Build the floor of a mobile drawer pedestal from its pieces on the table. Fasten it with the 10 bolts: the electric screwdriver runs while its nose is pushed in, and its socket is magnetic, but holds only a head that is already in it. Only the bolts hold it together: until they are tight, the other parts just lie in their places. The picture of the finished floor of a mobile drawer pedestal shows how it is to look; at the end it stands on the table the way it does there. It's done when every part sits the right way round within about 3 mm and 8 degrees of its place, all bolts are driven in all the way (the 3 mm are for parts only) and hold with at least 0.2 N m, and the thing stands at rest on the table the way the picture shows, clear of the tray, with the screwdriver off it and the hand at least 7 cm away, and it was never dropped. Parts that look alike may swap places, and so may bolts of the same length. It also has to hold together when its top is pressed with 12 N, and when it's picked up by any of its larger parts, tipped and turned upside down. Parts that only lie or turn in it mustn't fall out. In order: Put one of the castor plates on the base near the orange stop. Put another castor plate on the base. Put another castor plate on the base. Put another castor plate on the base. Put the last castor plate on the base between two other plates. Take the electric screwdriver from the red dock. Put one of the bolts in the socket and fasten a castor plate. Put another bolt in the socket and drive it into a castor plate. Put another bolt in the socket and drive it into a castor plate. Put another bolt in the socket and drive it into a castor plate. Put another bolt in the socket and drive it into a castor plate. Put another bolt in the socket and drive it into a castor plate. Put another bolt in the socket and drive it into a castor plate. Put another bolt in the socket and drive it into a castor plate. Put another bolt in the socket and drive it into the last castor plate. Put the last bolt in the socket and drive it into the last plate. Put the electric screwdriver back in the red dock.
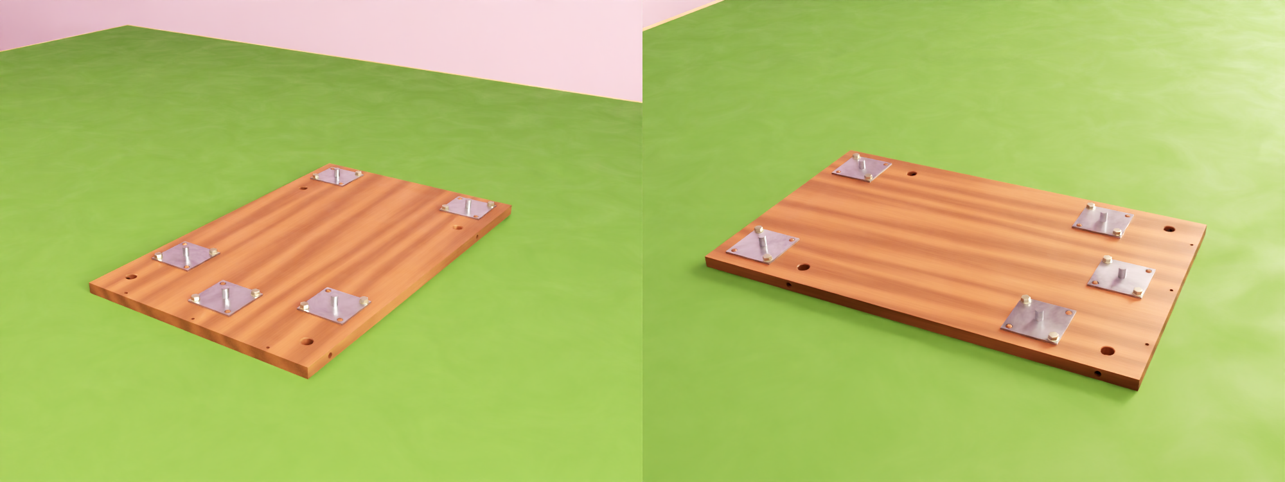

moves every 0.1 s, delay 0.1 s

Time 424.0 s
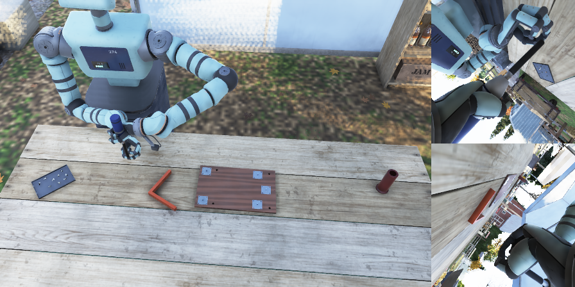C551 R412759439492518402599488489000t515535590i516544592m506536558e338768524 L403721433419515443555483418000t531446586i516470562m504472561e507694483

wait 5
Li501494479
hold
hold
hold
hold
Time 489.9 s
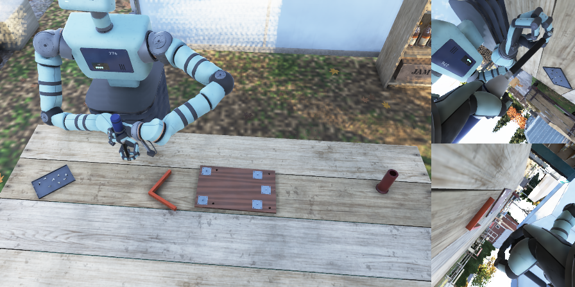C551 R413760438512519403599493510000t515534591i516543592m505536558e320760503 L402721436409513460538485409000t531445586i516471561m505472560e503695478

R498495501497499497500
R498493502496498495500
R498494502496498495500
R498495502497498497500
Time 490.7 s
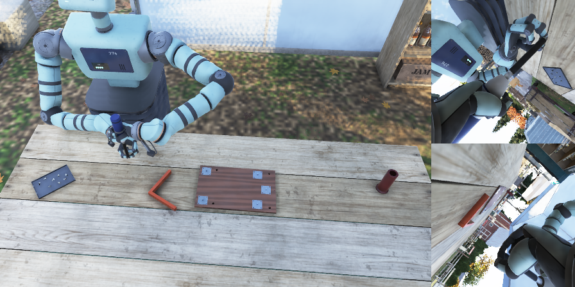C551 R412756438516513402598487514000t515534591i516543592m505536558e319761505 L402721435409513460538485409000t531445586i516471561m505472560e503695478

R499498500
R500498500
hold
R500498502
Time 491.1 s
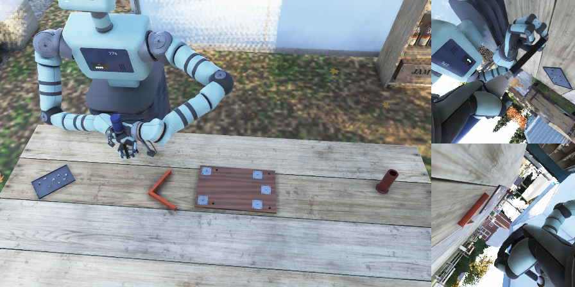C551 R413756438516512402598487514000t515534591i516543592m505536558e319761505 L402721436409513460538485409000t531445586i516471561m505472560e503695478

hold
R499497503
R498497503
hold
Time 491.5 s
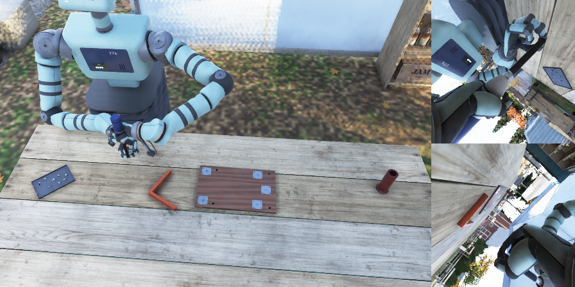C551 R413756438516512402598487514000t515534591i516543592m505536558e319761505 L402721436409513460538485409000t531445586i516471561m505472560e503695478

R498498501
R497498501
hold
R498498500
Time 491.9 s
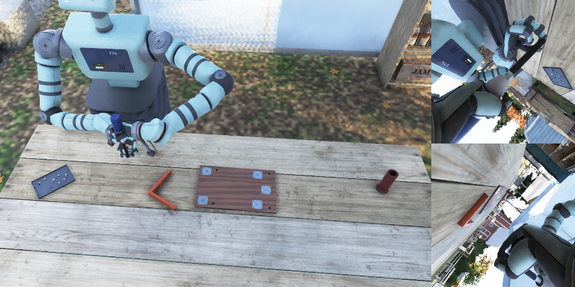C551 R412756438516512402598487514000t515535591i516543592m505536558e319761505 L402721436409513460538485409000t531445586i516471561m505472560e503695478

R499498500
hold
R500498501
hold
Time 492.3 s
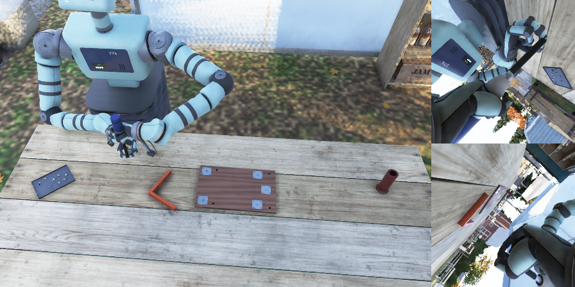C551 R412756438516512402598487514000t515535591i516543592m505536558e318761505 L402721435409513460538485409000t531445586i516471561m505472560e503695478

R499497502
R499497503
hold
R499498501
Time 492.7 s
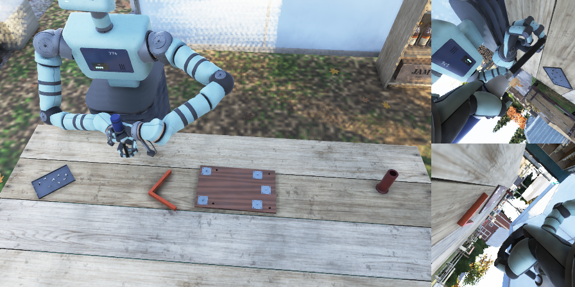C551 R412755438516512402598487514000t515535591i516544592m505536558e319761505 L402721436409513460538485409000t531445586i516471561m505472560e503695478

R499500500t499501499
R499502500
R500504501
R500505501
R499506501t501502499
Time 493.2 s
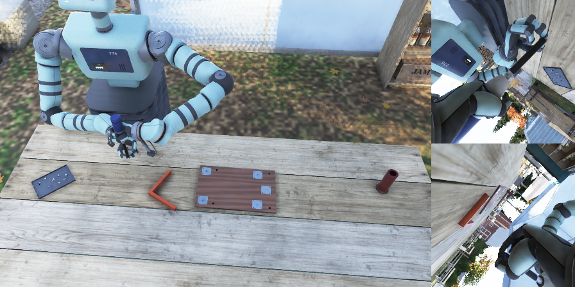C551 R412757438516512402598487514000t514534590i516544592m505536558e319762506 L402721435409513460538485409000t531445586i516471561m505472560e503695478

R499504501
R499501501
Li502493480
hold
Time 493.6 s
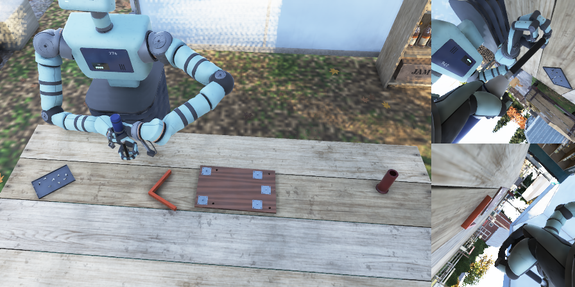C551 R412759438516512402598487514000t514534590i516543592m505536558e319762507 L402721436409513460538485409000t531445586i516471561m505472560e503695478

Ri500498499
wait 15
Li501493481
hold
hold
hold
hold
hold
hold
hold
hold
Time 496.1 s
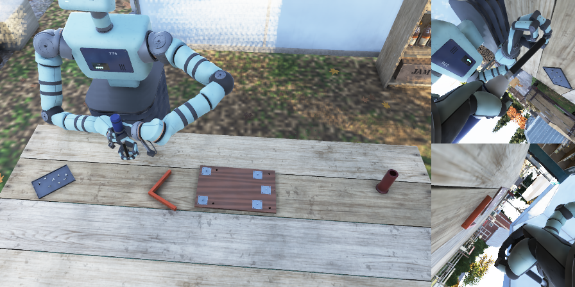C551 R412759438516512402598487514000t514534590i516543592m505536558e319762507 L402721436409513460538485409000t531445586i516471561m505472560e503695478

hold
hold
hold
hold
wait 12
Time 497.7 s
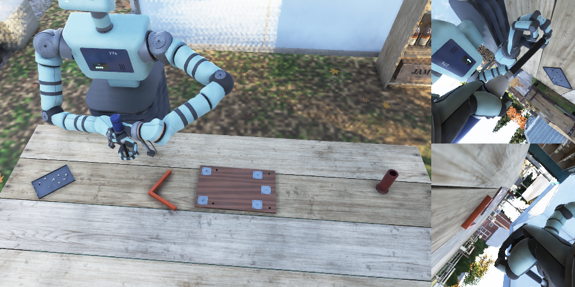C551 R412759438516512402598487514000t514534590i516543592m505536558e319762507 L402721436409513460538485409000t531445586i516471561m505472560e503695478

hold
hold
hold
hold
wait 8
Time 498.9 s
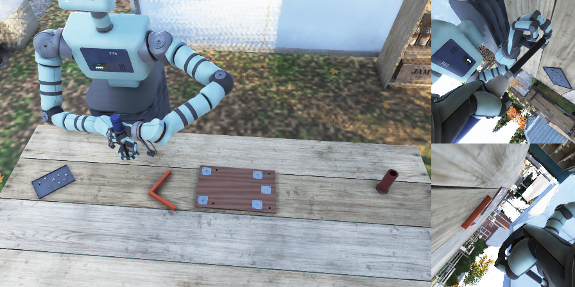C551 R412759438516512402598487514000t514534590i516543592m505536558e319762507 L402721436409513460538485409000t531445586i516471561m505472560e503695478

R499499501 L501497502
R496501501501500502500t500499500i500501500m500500501 L506495502
R492504501502500506500t500495500i499506500m500500502 L514493501
R486506501504500508500t500493501i499508500m500501503 L527493500501499499500
R480507500507500508500t500494500i499507500m500500502 L539495498501498499500
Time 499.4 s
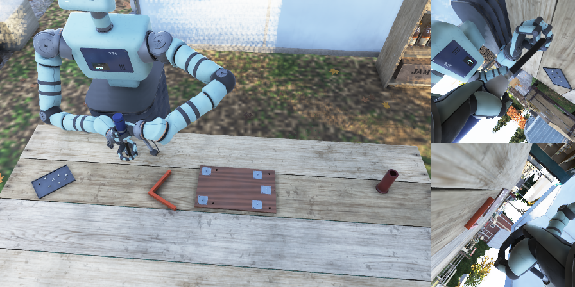C551 R410761438515516402599493514000t514532590i516546592m505536560e315760504 L407719436409513460538485409000t531445586i516471561m505472560e507693483

R479503499512499506500m500500502 L546496497500495499500i502493481
R480500499516499504500 L549497496500492500500
R481498500518500503500e481475478 L549496496500487500500m500491486
R482497500520500502500 L548497495500484499500
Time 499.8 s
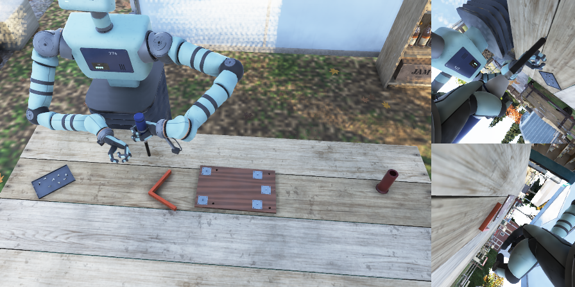C551 R402763438514533407599498514004t514528590i515551592m505536562e308754499 L425719434413514453545485412000t531445586i517471561m505472560e513690492

R482497500521500502500 L547497495500483499500
R482497499521500502500 L546498495500482500500
R482498498522499503500 L547500496500482500500
R482499498522498503500 L547504497500483499500
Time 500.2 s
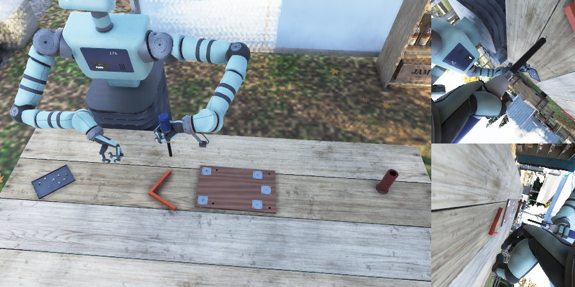C551 R394764439513560421599497514004t514527590i515551592m505536562e300742490 L447718430428514432567485427000t531445586i517471561m505472560e519683506

R481498498521497503500 L545508497500483499500
R480498498519496503500 L544510496500483500500
R478500498516495502500 L545510497500483500500
R476501498511494501500 L546510498500482499500
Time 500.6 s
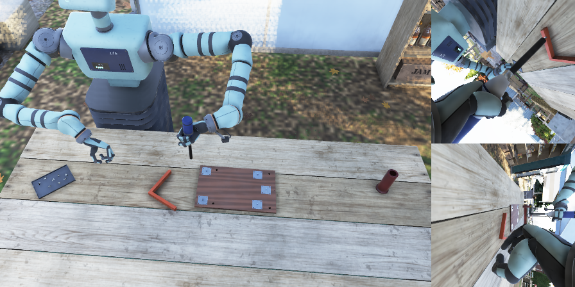C551 R386765439512582443598497518004t514527590i515551592m505536562e293726482 L469722427448513415583485447000t531445586i517471561m504472560e521677515

R473502499506494500500 L546509499501482499500
R469502500503493500500 L547508500501483499500
R467502501501492500500 L547508499500483499500i501493481
R467503500500492500500 L546510498500482500500
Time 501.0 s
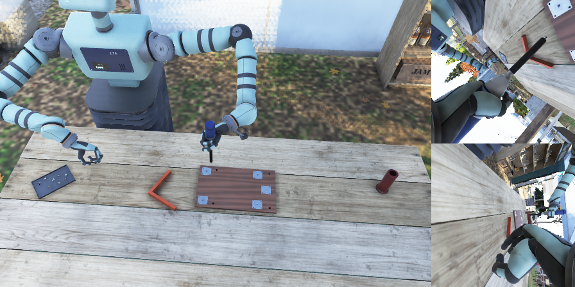C551 R374766439516587454596496527004t514527590i515551592m505536562e284717485 L491727425472514405594485470000t531445586i517471561m504472560e521674520

R467503499501493501500 L545511499500482500500
R467503499503493502500 L546511500500482500500
R468503498506493503500 L546511500500482500500
R469503498511494504500 L546511500501483500500
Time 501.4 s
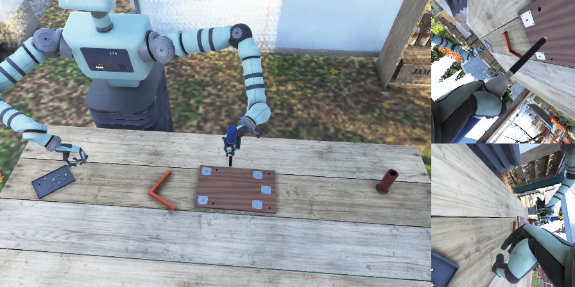C551 R360768438520588458593497538004t514527590i515551592m505536562e277714491 L513732423498513401599485496000t531445586i516471561m504472560e521675520

R471504498515496506500 L545511501501486500500m501491487
R473507497518497508500 L543512501500490500500
R474511497519499510500 L538514501500494500500e502521487
R476516499518500510500 L530514500
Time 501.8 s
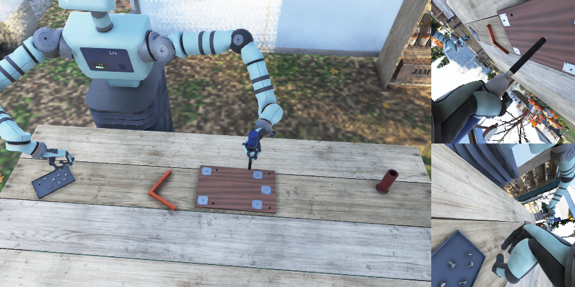C551 R346771437515597479590495543004t514527590i515551592m505536562e277712489 L535738423518513402598485515000t531445586i516471561m505472560e522680518

R479518500514500508500 L519513499
R482517500510500506500 L511513499
R489513501506500503500 L504510500
R495509501 L500506501
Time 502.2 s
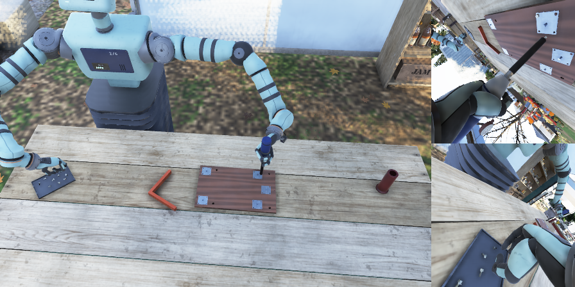C551 R337779438504600501590496543004t514527590i515551592m505536562e282713485 L545745422519513403597485517000t531445586i516471561m505472560e522689513

R498504501500500501500 L499501501m500491487
hold
hold
hold
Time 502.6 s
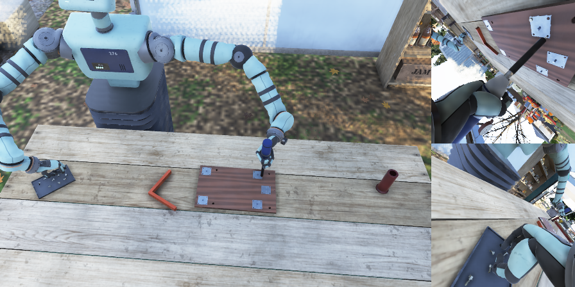C551 R335781438503600503590496543004t514527590i515551592m505536562e283714484 L546747422520513403597485518000t531445586i516471561m505472560e522692512

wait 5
Lm499491487
hold
hold
hold
hold
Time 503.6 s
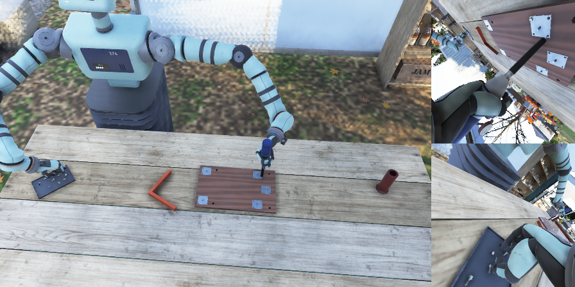C551 R335781438503600503590496543004t514527590i515551592m505536562e283714484 L546747422520513403597485518000t531445586i516471561m504472560e522691512

hold
Lm501491487
hold
hold
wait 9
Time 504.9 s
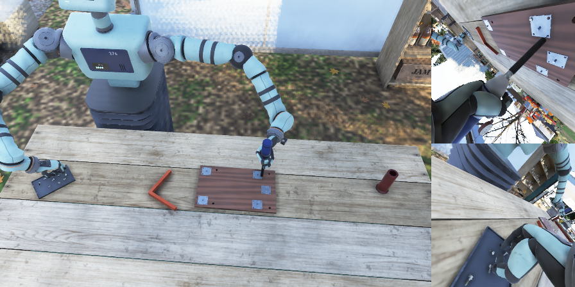C551 R335781438503600503590496543004t514527590i515551592m505536562e283714484 L546747422520513403597485518000t531445586i516471561m505472560e522691512

hold
hold
hold
hold
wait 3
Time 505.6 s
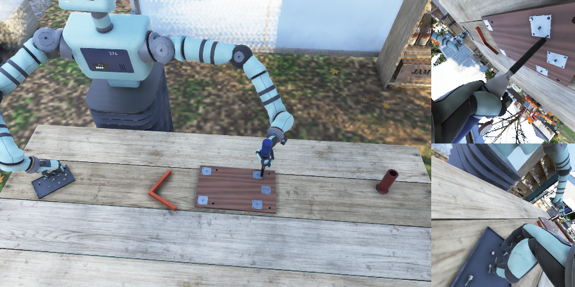C551 R335781438503600503590496543004t514527590i515551592m505536562e283714484 L546747422520513403597485518000t531445586i516471561m505472560e522691512

hold
hold
Lm500491486
hold
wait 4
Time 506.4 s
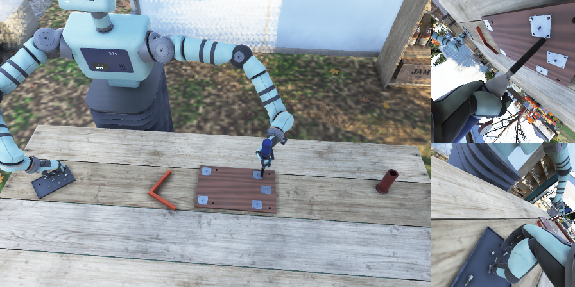C551 R335781438503600503590496543004t514527590i515551592m505536562e283714484 L546747422520513403597485518000t531445586i516471561m505472560e522691512

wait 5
Li502493481
hold
hold
L499499501
L499500501
L498499500
